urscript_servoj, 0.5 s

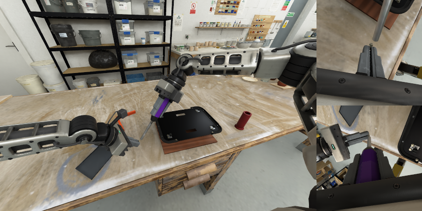R joints 113 50 -116 96 -39 67 15, 436 -140 212, -16 60 -78, 21 -76 -62, 29. L joints 88 31 -104 111 -102 38 9, 414 -39 100, 16 -61 -78, -97 -26 0, 2. Torso joints 352. Base. Head -20 35. Camera 123 -30 482, 77 -28 -57, -34 -94 0
servoj([1.9676, 0.8730, -2.0190, 1.6697, -0.6862, 1.1649, 0.2685]) # right
rq_move(189) # right
servoj([1.5419, 0.5443, -1.8218, 1.9313, -1.7875, 0.6577, 0.1519]) # left
rq_move(251) # left
set_torso([0.352])
set_base([0.000, 0.000, 0.0000])
set_head([-0.3505, 0.6120])

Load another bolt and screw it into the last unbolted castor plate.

servoj([1.9434, 0.8486, -2.0176, 1.6623, -0.6910, 1.1379, 0.2681]) # right
rq_move(254) # right
rq_move(254) # left
set_base([0.000, 0.000, -0.0002])
set_head([-0.3491, 0.6119])
